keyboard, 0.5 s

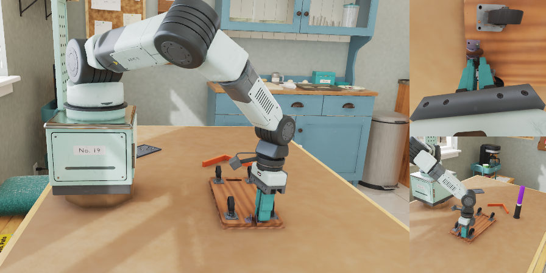R 163 424 848, -6 100 -2, -31 0 95, 11. Camera 453, 1 26 97, 100 -4 0

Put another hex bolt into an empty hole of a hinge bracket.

> d2 r6 w1
